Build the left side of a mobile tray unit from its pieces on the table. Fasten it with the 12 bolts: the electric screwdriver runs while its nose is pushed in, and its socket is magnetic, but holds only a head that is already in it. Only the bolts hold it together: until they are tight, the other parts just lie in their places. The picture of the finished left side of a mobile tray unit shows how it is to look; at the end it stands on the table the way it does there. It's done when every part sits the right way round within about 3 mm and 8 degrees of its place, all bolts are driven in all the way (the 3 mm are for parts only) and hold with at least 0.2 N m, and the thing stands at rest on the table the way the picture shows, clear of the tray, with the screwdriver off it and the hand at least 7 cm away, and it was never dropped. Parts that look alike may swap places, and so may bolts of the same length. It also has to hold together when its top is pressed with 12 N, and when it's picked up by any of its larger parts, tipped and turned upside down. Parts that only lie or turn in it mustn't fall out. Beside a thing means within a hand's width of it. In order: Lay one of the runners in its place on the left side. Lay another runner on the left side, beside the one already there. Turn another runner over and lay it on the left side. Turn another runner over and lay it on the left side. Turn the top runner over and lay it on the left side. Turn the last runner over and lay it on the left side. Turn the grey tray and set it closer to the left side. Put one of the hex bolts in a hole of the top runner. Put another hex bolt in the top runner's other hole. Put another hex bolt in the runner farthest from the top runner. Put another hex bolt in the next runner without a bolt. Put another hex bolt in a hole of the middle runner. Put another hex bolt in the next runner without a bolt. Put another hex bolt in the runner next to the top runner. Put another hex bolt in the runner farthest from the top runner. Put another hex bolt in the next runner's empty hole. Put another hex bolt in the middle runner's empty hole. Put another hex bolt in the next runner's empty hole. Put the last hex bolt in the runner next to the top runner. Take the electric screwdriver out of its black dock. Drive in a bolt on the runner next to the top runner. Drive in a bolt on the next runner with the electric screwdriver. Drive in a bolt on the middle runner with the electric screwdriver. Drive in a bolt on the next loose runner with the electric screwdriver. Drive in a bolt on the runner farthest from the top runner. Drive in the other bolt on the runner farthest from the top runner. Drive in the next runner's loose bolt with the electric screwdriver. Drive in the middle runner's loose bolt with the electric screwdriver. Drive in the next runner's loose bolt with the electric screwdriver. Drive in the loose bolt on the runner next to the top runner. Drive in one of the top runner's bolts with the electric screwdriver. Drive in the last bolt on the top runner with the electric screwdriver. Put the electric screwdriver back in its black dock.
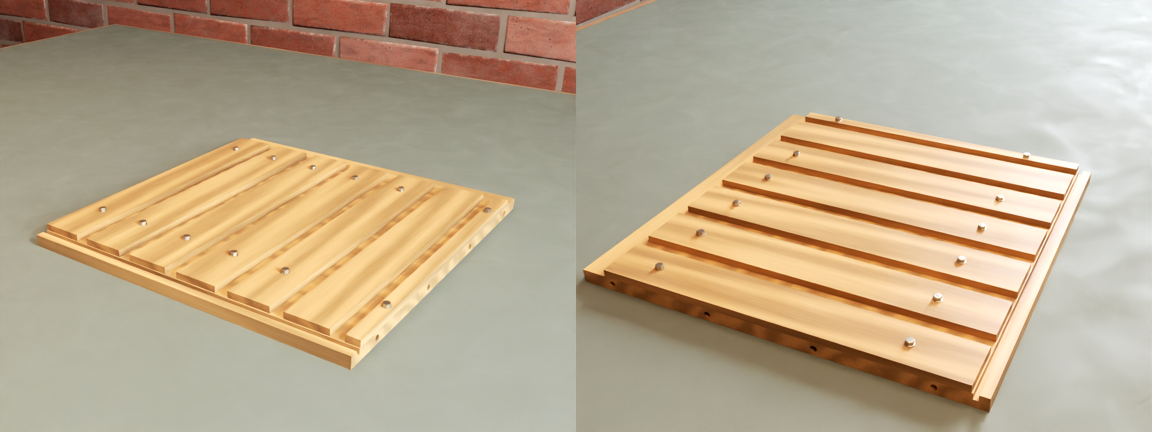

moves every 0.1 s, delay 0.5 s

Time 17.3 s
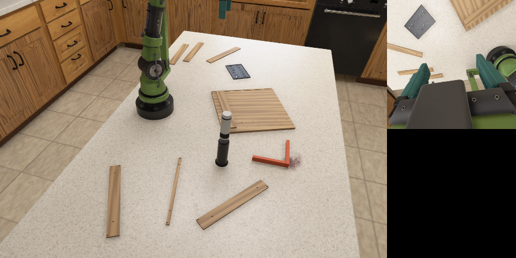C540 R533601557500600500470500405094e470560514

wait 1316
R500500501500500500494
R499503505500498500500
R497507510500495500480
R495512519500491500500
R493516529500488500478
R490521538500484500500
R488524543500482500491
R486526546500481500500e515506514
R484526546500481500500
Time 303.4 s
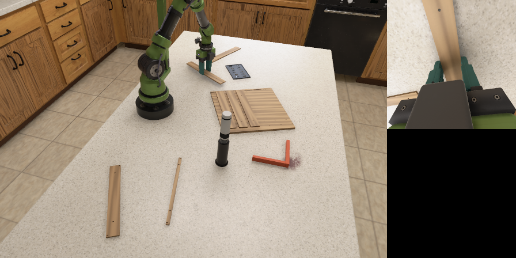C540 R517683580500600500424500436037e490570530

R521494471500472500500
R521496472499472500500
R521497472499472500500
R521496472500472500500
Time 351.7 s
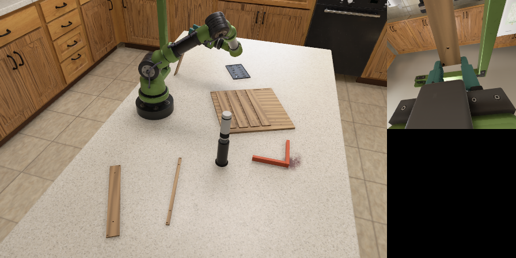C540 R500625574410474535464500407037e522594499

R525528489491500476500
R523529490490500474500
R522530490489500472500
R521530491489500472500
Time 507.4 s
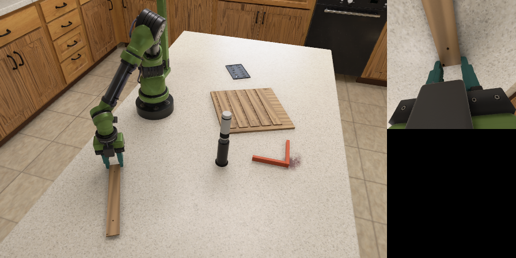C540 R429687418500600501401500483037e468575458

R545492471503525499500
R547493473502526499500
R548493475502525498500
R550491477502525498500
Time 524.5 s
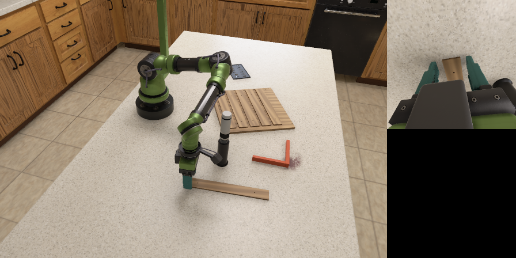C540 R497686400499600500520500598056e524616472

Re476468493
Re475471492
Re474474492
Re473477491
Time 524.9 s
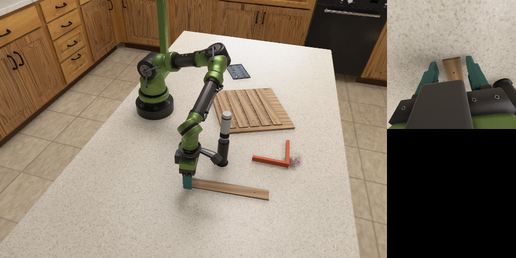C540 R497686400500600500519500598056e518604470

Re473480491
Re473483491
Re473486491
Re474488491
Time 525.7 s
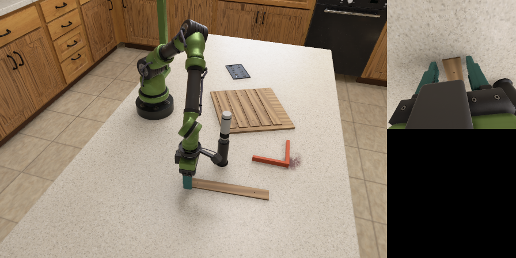C540 R497686400499600500519500598056e496584463

Re476496491
Re476498491
hold
Re492500497
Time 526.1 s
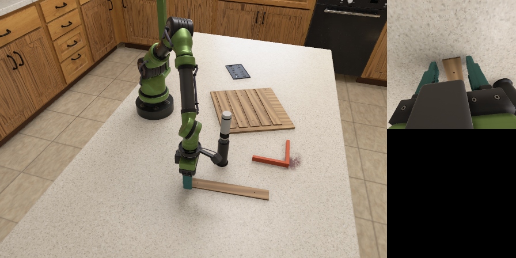C540 R497686400499600500519500598056e485580459

hold
hold
hold
hold
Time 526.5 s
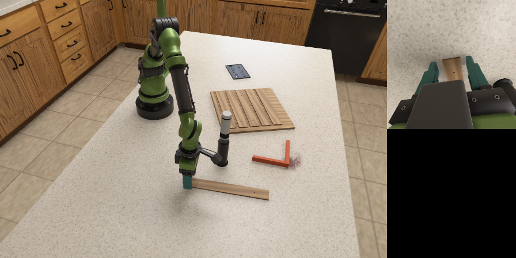C540 R496686400499600500519500598056e477579456

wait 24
R501500500
R506498499
R512497497500500500495
R521495495
R530495494
R539496492
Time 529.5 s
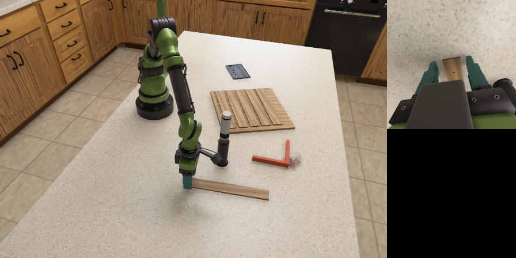C540 R497686400500600500519500598056e476579456

R545499490
R544502490
R539504492
R529505495500501499500
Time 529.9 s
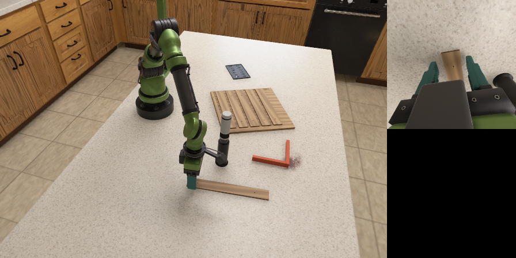C540 R503685398499600500519500598051e480581455

R519504497
R509502499
hold
hold
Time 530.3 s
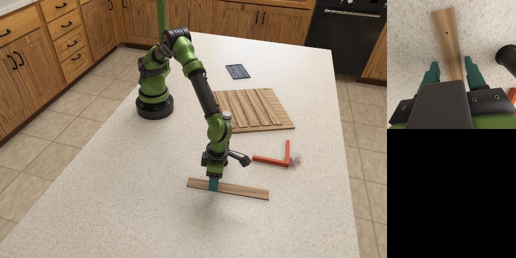C540 R521685394499600500519500598051e490589453

hold
hold
hold
hold
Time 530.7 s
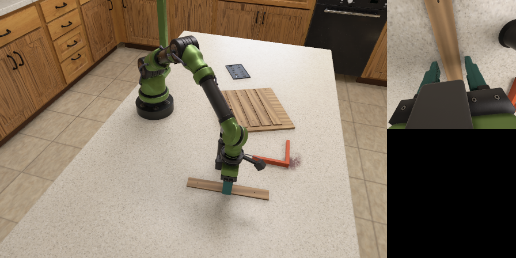C540 R528686393500600500520500598051e492592452

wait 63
R500502500
R500505499
R500508500
R500508500
R500506500
R501503500
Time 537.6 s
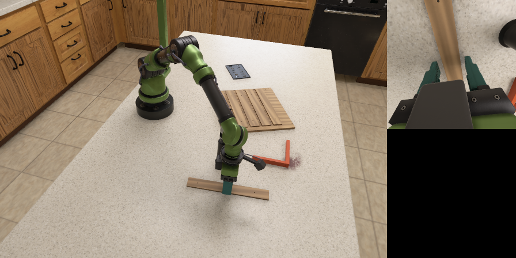C540 R528686393500600500520500598051e492592452

hold
R500500500
R499500500500500500496
hold
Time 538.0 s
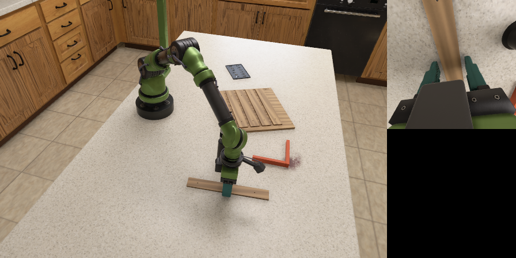C540 R528689393500600500520500598051e493594451

hold
hold
R500500500500500500496
hold
R500500500500500500496
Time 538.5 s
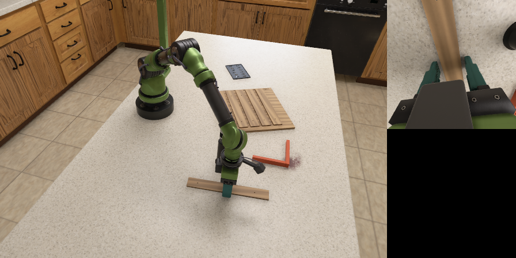C540 R528690393500600500520500598051e493594451

hold
R500500500500500500496
hold
R500500500500500500496
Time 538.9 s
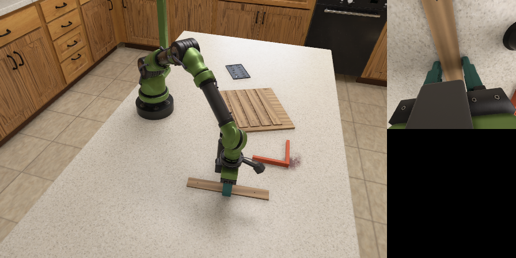C540 R528690393500600500520500598043e493594451

hold
hold
hold
hold
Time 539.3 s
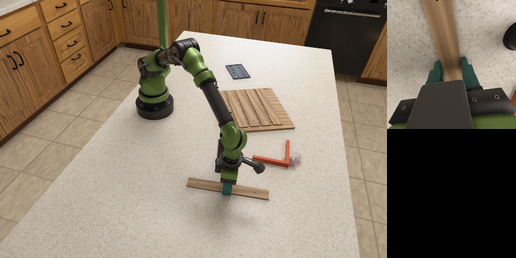C540 R528690393500600500520500598037e493594451

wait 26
R500498500
R500494500
R501489500500499500500
R503483501e496493503
R507479505500497500500
R515477509500493500500
R524480516500489500500
R531484522500485500500
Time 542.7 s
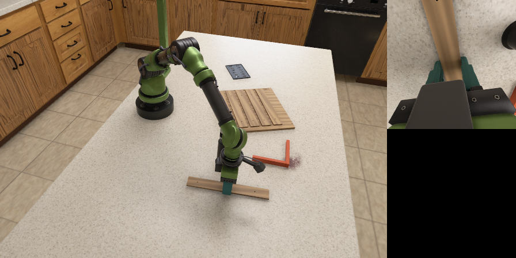C540 R528687393500600500520500598037e492593452

R537488527500482500500
R540491531500480500500
R541493534500479500500
R539494535500479500500
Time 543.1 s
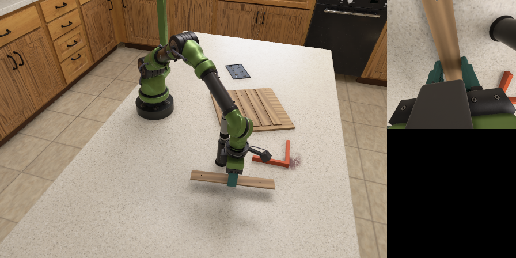C540 R534678397500600500510500599037e493589455

R537496537500479500500
R536498539501479500500e512502511
R536500541501480500500
R535500541500480500500
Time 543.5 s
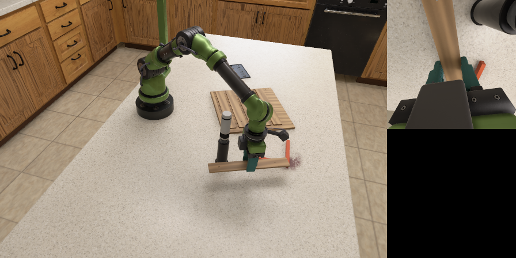C540 R551674410500600500482500598037e499588461

R533500543500479500500
R530499543500479499500
R527499544500480499500
R526501546500480500500
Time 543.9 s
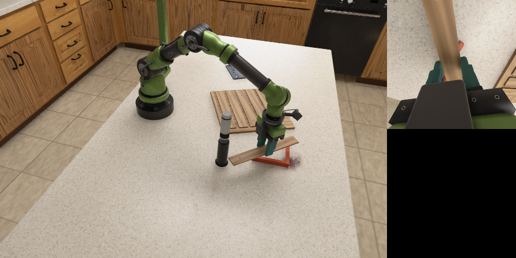C540 R566673427500600500453500588037e505589466

R524503548500480500500
R522503549500480500500e511505514
R520503550500480500500
R518503550501480500500
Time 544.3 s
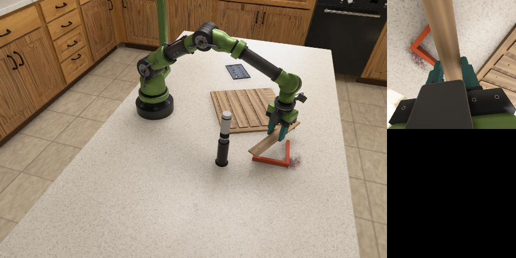C540 R579673445500600500428500570037e511590473

R516504550501480500500
R514505550500480499500
R512507551500480499500
R509508550500480500500
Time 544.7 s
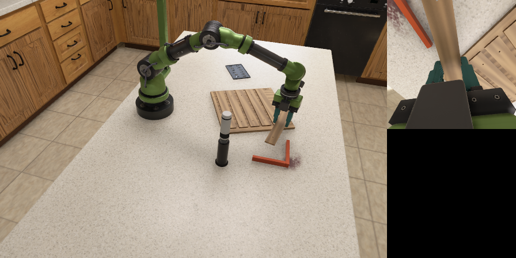C540 R589674466500600500411500545037e516593480

R507509547500481500500
R506511542500484500500
R504513533500488500500
R503513522500491500500
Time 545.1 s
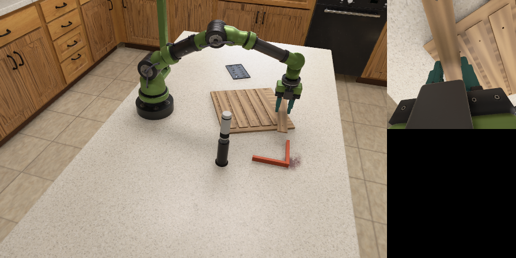C540 R595676488501600500401500517037e520595489

R502511513501495500500
R501509505501498500500
R500505501
R500502500
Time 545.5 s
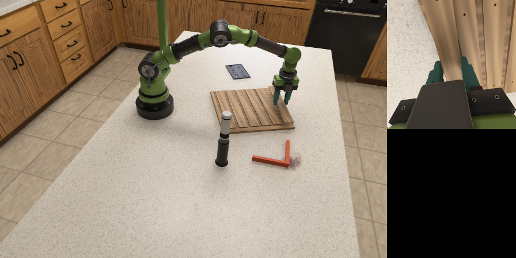C540 R597681506500600500400500493037e524598496

hold
R500500500
hold
hold
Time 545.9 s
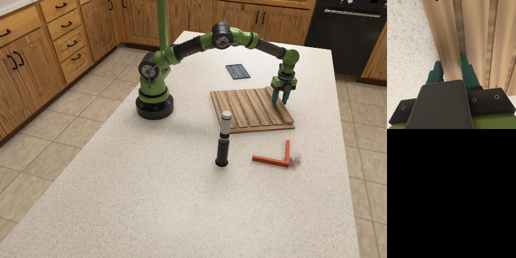C540 R598685509500600501401500488037e525601497

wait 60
R500501500499500500500
R500503501
R500504501
R500504500
R500503500
R500503500
R500502500
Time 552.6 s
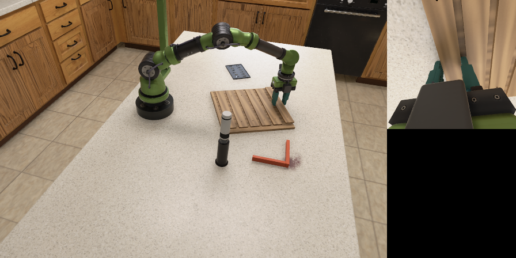C540 R598685509500600500401500488037e526601498

R500502499
hold
R500502500
R500502501
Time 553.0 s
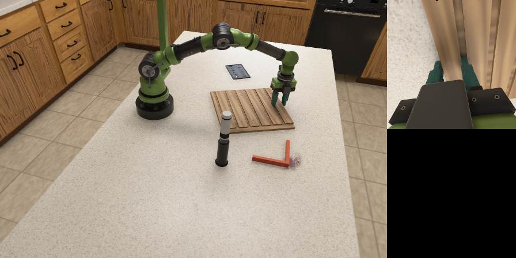C540 R598687509500600500401500488037e526601498

hold
R499502501
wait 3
R500502501
hold
